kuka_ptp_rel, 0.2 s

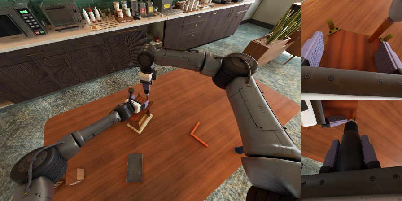R joints 99 36 -97 85 98 -88 2, 597 -203 353, 0 2 -100, 73 -69 -1, 34. L joints 74 10 -98 78 32 -20 -131, 616 -151 212, 50 -74 -45, -83 -56 0, 94. Torso joints 382. Base. Head -27 54. Camera 226 -34 763, 53 -27 -81, -45 -89 0

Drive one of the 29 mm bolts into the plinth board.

R: PTP_REL {A1 0.48, A2 -0.07, A3 0.33, A4 -0.15, A5 0.31, A6 -0.65, A7 -0.03}
R: GRIP(0.0)
L: PTP_REL {A1 0.06, A2 -0.09, A3 -0.04, A4 -0.16, A5 0.08, A6 0.08, A7 -0.02}
